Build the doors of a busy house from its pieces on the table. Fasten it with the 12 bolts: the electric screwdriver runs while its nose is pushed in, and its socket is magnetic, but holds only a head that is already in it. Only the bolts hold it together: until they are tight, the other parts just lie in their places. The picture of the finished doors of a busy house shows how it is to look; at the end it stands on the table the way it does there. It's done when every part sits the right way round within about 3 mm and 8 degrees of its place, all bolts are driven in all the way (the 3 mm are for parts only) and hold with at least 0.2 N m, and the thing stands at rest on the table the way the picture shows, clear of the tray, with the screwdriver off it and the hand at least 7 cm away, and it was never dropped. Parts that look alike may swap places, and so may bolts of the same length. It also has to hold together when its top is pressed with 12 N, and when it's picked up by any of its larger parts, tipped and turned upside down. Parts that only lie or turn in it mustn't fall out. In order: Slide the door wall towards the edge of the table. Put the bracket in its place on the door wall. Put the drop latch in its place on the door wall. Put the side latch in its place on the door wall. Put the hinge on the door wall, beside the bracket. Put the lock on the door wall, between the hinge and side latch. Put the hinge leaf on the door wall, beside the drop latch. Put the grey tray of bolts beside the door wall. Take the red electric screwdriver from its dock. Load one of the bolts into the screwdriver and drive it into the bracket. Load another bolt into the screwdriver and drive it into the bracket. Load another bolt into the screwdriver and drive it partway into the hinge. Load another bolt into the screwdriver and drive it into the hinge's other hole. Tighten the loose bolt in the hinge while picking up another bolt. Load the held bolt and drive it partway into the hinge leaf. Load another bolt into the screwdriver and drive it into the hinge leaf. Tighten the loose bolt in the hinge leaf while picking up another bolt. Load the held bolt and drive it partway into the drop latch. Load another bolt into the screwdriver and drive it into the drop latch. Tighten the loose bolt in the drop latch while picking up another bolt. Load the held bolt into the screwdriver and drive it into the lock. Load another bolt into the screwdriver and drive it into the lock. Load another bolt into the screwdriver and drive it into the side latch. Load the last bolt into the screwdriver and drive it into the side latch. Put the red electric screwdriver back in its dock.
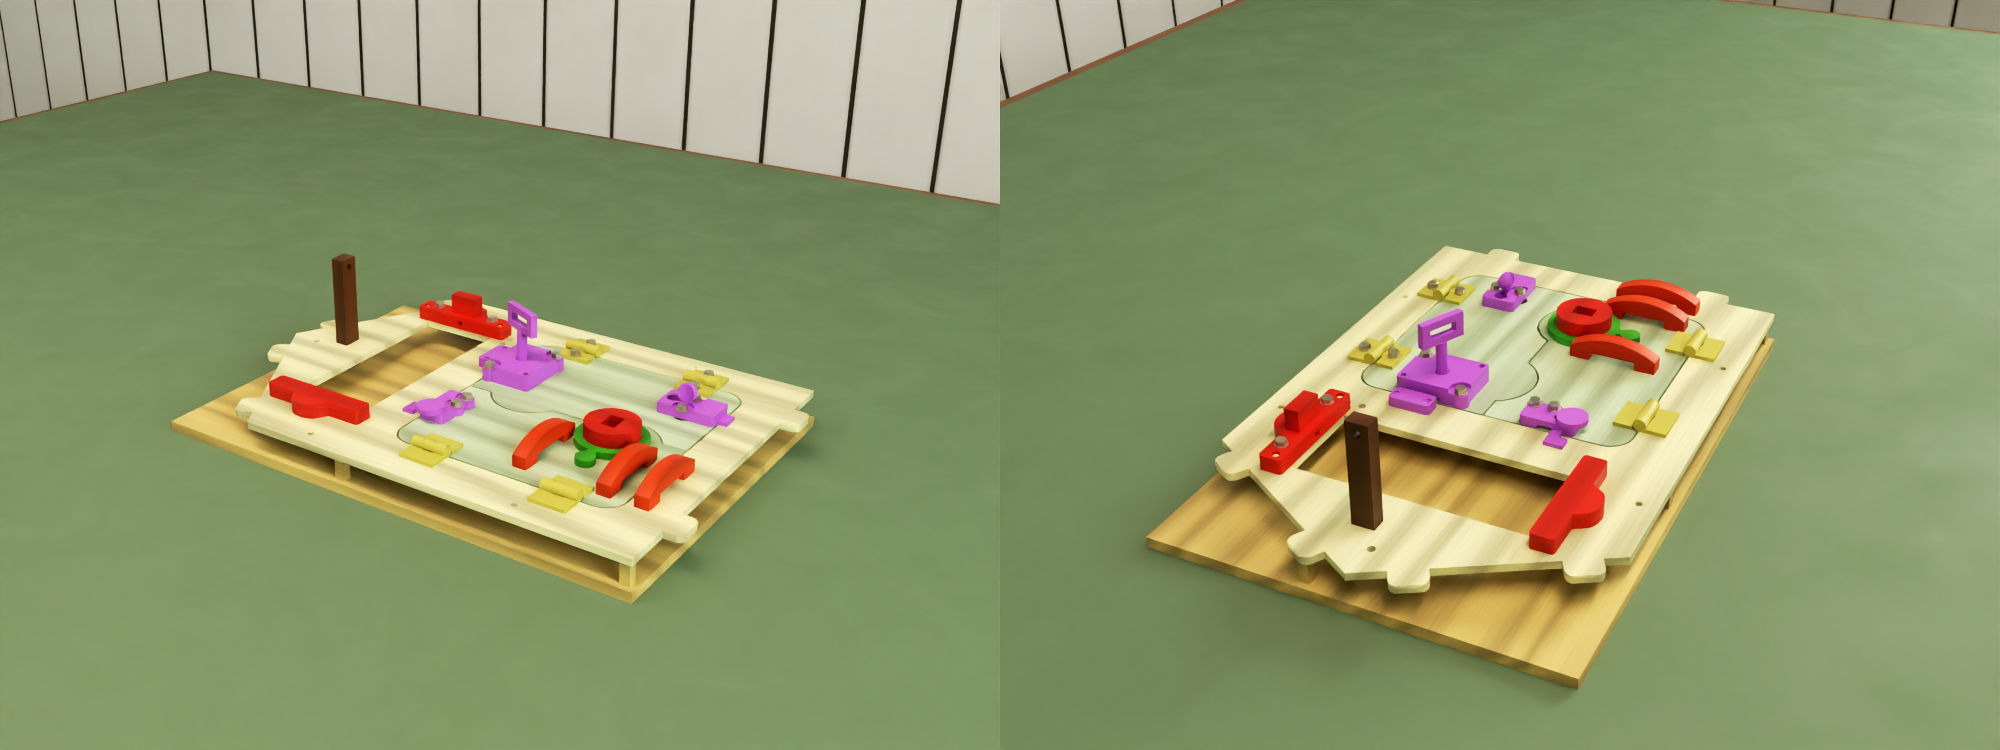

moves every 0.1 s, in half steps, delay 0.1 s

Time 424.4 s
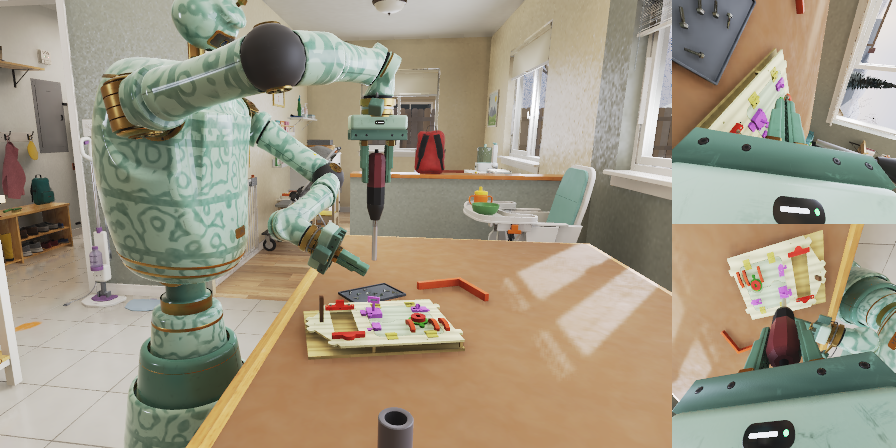C512 R522527476499600500401499490034e479477417 L519581493587542475531413461002e497535571

R506520549 L487492492579532449500e504482452
R502516528 L489492491579530449500
L489492491578526450500
R498502501 L491492489576522452500
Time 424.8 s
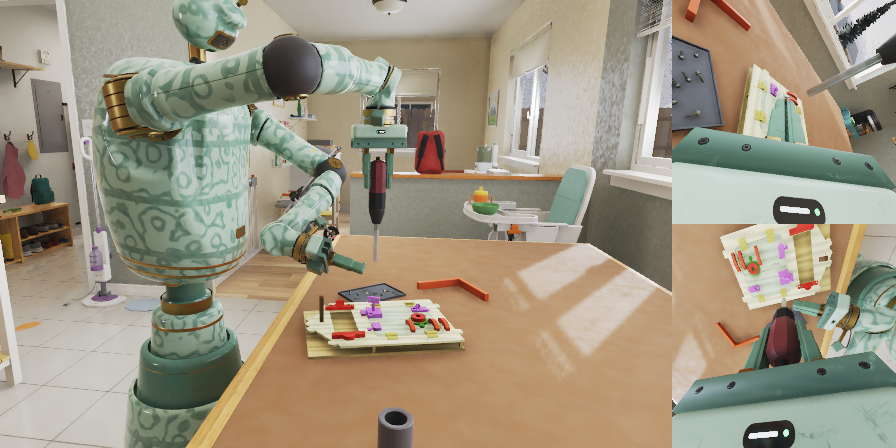C512 R524532486499600500401499490034e484479425 L517580491593524472489446417002e498531561

L499494488563516458500e492506481
L514496488547510469500e492512496
R498496501 L521500488527506482500e496506501
L522500490
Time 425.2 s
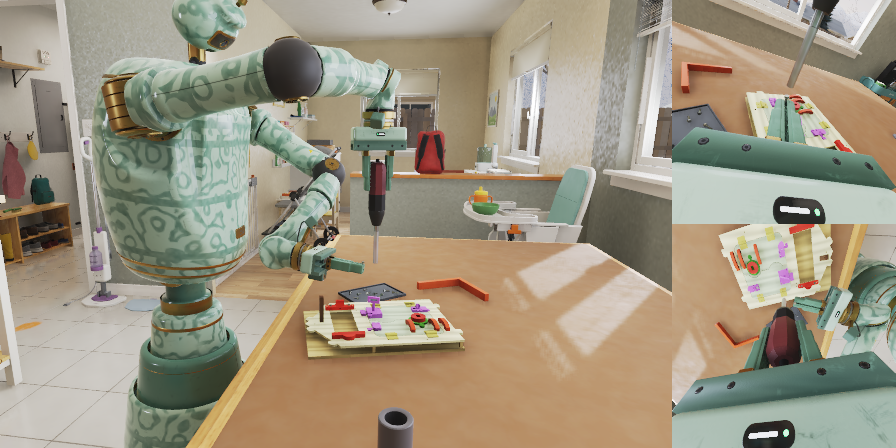C512 R524533486499600500401499489034e484480425 L518579489594508468468497405002e497531556

L514500493502502499500
hold
hold
hold
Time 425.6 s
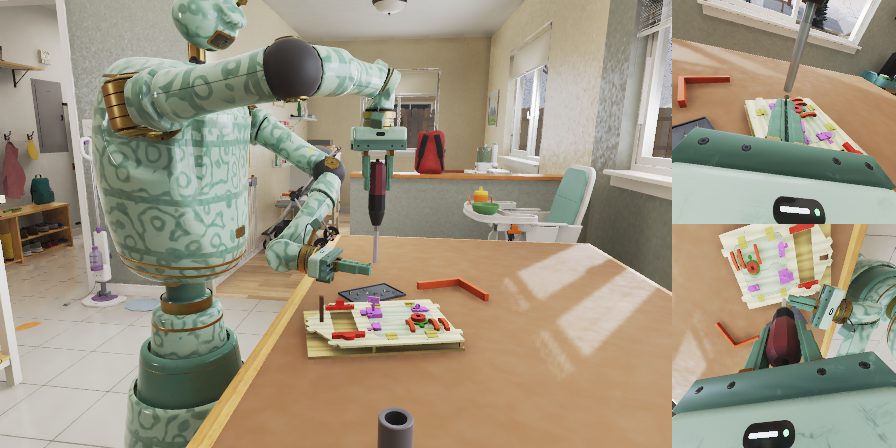C512 R524533486499600500401499489034e484480425 L521579487594507467467500406002e497530556

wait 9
L500498500
L506500498
L509500496
L512500497e499504503
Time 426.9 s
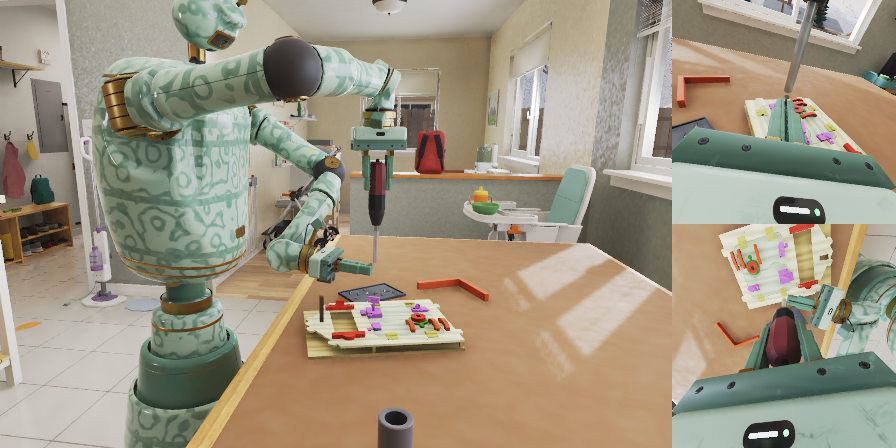C512 R524532486499600500401499489034e484480425 L522579487594507467467500406002e497530555

L512498497
L506496498e499506510
L499492498
L497492499
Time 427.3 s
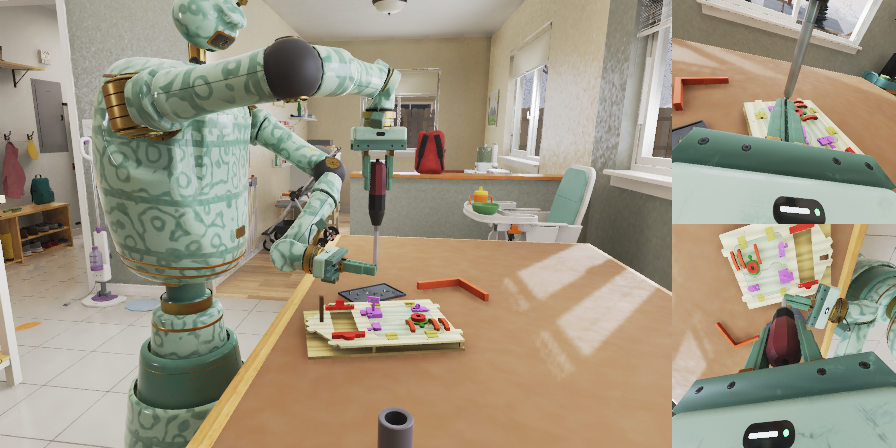C512 R524533486499600500401499489034e484480425 L524579487594508467467500405002e497530556

L500490500
L498488501
L497486499
L497486499
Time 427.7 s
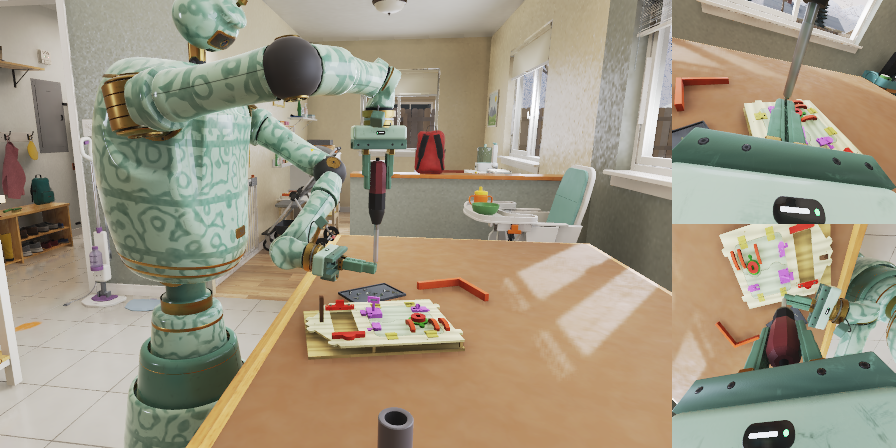C512 R524532486499600500401499490034e484480425 L524578487594509467467500406002e497530557

L499486498
L500486500499500496500
L500488500
hold
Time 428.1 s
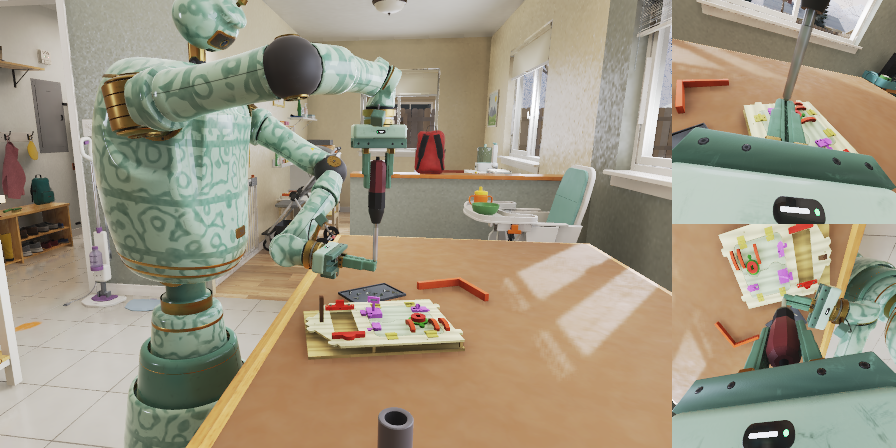C512 R524531486499600500401499490034e484479426 L524576487594508467467500405000e498529558

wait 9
L497494499
hold
L497498499
L497504499
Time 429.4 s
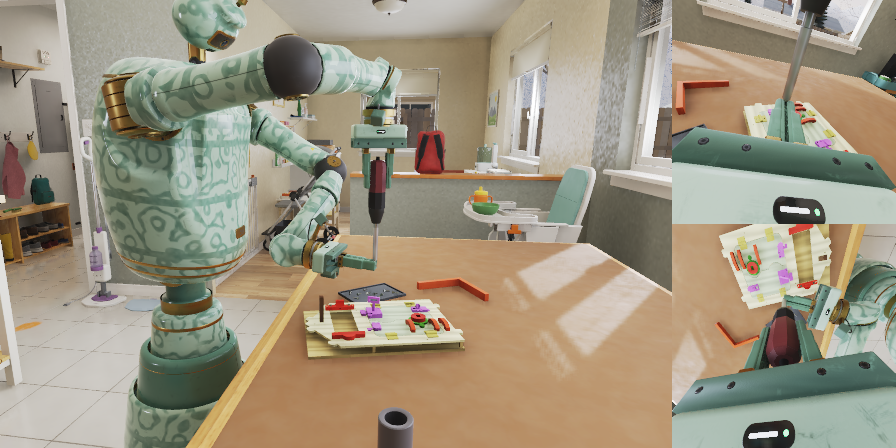C512 R524531486499600500401499490034e484479426 L524576487594508467467500405002e498530558

L497510499
L497512499
L492510503
L486508504
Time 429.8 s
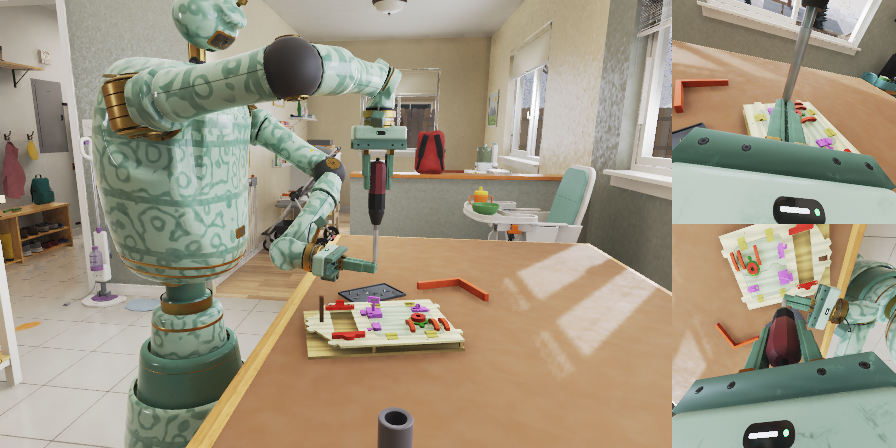C512 R524532486499600500401499489034e484480426 L524578486594507467467500406002e497531557

L484504506
L487502506
L492500506
hold
